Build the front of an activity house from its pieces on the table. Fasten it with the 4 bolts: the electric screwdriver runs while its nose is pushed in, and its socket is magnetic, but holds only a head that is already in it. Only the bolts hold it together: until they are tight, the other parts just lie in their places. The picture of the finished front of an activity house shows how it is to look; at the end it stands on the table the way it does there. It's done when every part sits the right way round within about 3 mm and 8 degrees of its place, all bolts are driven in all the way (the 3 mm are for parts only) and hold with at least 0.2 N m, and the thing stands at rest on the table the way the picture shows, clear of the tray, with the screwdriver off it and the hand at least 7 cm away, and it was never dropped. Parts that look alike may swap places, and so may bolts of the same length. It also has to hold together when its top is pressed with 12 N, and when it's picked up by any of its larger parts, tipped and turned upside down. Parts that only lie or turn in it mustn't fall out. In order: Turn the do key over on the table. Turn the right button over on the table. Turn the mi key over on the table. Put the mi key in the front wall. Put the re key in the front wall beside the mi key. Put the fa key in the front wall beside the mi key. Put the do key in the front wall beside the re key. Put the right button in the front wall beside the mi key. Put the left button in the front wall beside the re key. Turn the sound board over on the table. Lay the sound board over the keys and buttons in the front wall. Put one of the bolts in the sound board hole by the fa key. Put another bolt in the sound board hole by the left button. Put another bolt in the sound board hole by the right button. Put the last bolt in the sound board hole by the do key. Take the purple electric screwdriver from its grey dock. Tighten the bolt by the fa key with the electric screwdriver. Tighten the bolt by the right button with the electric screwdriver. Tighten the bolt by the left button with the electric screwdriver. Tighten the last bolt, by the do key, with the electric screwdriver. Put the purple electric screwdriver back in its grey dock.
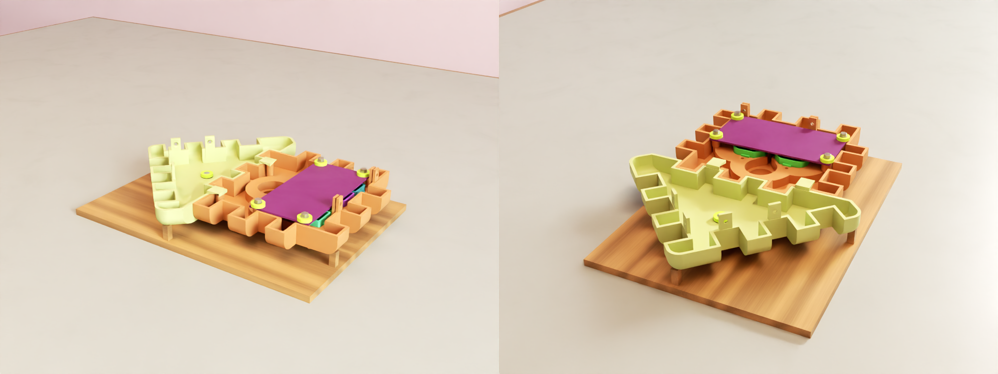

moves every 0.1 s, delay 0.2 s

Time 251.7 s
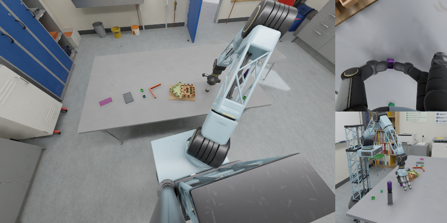C561 R599716430500600500552500585012t500480658i530611668m500515660r470617663e586552365

Ri500502499r500492505
Ri500501499r500492505
Rr500492505
Rr500492505
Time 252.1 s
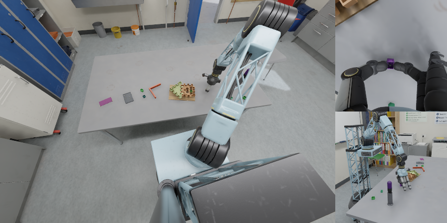C561 R599716430500600500552500585012t500480658i530608670m500515660r470607669e586552365

Ri500497502r500492504
Ri500495503
hold
R500498500i500498501r500497501
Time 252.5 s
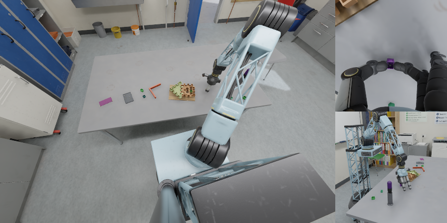C561 R598716430500600500552500585012t500480658i530607671m500515660r470598675e586552365

R499496500i500498501
R495492500501499499500
R489488499502497498500i500498501
R480484498503494497500i500498501
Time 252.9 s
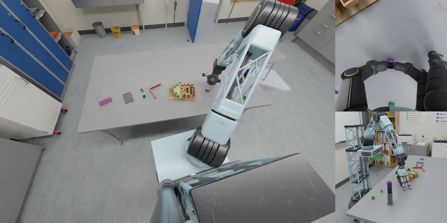C561 R598715430500600500552500585012t500480658i530603673m500515660r470595676e585551364

R472481497505492495500
R465482496506491493500i500498501
R460484493506490493500e453476494
R459486493505489493500e456479493
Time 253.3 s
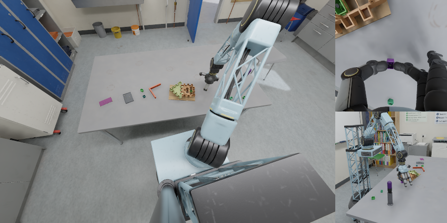C561 R588708429505600507543492590012t500480658i530601674m500515660r470595676e572541361

R461488494505489492500i500498500e457483493
R464490495505490492500e456487495
R468494496504492494500i500498501
R473497496503494495500i500496502e459495499
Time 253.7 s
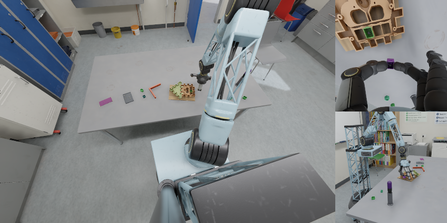C561 R572702427515598517527480594012t500480658i530599675m500515660r470595676e553533358

R476499496502494494500e459497498
R478500496502494494500i500497501e457499499
R480502497503495495500
R483504497502496496500e456505500
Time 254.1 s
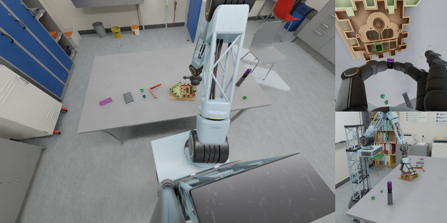C561 R560701425521595523515474595012t500480658i530595676m500515660r470595676e535532358

R486505497501497497500
R492504499501498498500
R497503500
hold
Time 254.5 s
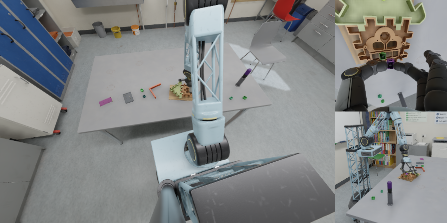C561 R554703424524593527508471595012t500480658i530594676m500515660r470595676e520534358

R501500500
hold
hold
hold
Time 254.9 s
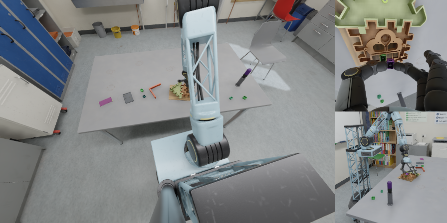C561 R553703424524593527508470595012t500480658i530595676m500515660r470595676e519534358

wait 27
R500502500m500495498
R499503501500499500500
R499504502
R499504502500499501500
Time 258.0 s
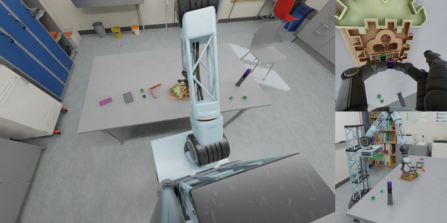C561 R553704424524593527508470595012t500480658i530595676m500515660r470595676e518535359

R500505501m500494497
R502506501
R502507502
R501507502
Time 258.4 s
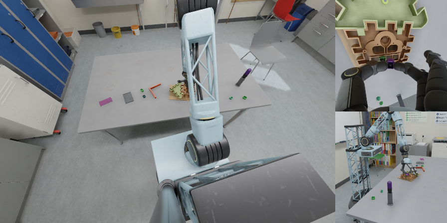C561 R553706425523593527507470595012t500480658i530595676m500515661r470595676e518537360

R501505501
R500503501
R500502501
R500502500
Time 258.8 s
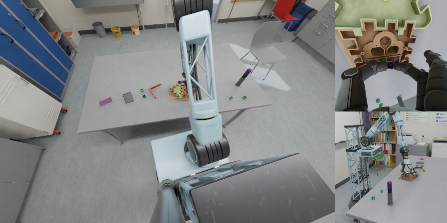C561 R554708426523593527507470595012t500480658i530595676m500515660r470595676e516539362

R499501500500500501500
R499500500500499502500
R500500500500499503500
R501500499500499505500
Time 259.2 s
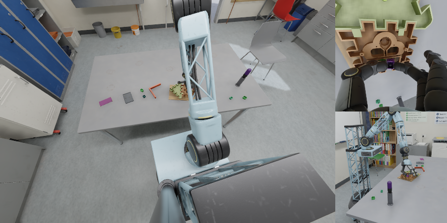C561 R554709426522594527507471595012t500480658i530595676m500515660r470595676e518539363

R501500499500498506500
R502499500500498506500
R501499500501499506500
R501500500501498506500
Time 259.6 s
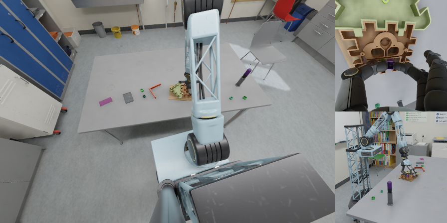C561 R553709426515595528506471595012t500480658i530595676m500515661r470595676e529537363

R500501499500498506500
R501500500500498506500
R502500500501499506500
R501500500501499506500
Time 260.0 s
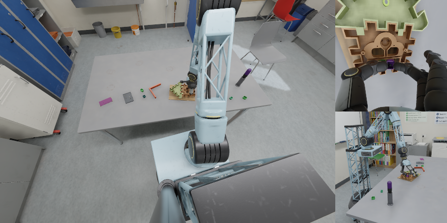C561 R553709426507596529507471595012t500480658i530595676m500515661r470595676e542536362

R501501500500498506500
R502501500500498506500
R502501499500498506500
R501500499501498506500
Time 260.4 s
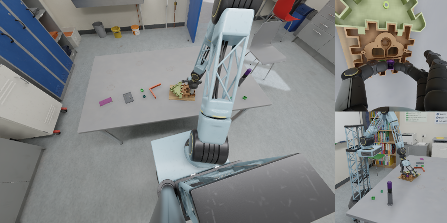C561 R554709426498596530507471595012t500480658i530595676m500515660r470595676e557536361

R503500499501498506500
R502501499500499506500
R502501500500499506500e555513489
R501500500500498506500
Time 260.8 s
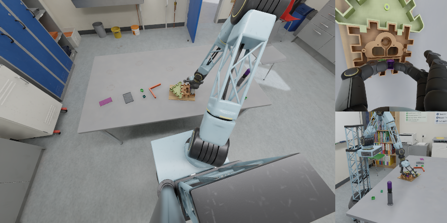C561 R555709425490595530507470595012t500480658i530595676m500515660r470595676e575539358

R500500499
R500500498500500503500
R498501498499500503500
R501500498497499502500
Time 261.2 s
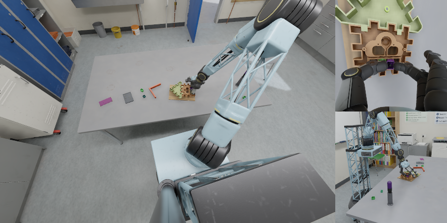C561 R554709426484594530507471595012t500480658i530595676m500515660r470595676e590543354

R501500500496500501500e537519492
R499501501495500501500
R500501502494500501500
R501500501494500502500
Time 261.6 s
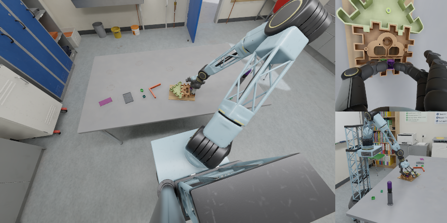C561 R554709425482595525507475597012t500480658i530595676m500515660r470595676e605550351

R500500501495500502500
R500500501495500501500
R500501501494500501500
R500501501494500501500
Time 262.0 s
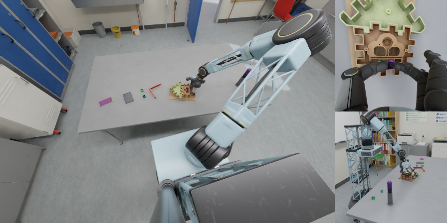C561 R555710425479596517508484598012t500480658i530595676m500515661r470595676e613558350

R500501501494500501500
R500502501495500501500
R500502501495500500500
R500502501495500500500
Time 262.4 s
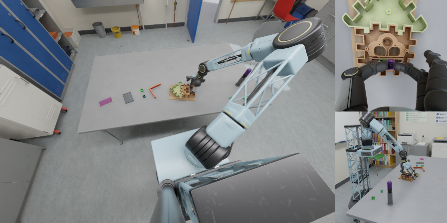C561 R554710426478597509508493599012t500480658i530595676m500515661r470595676e617563351

hold
hold
hold
hold
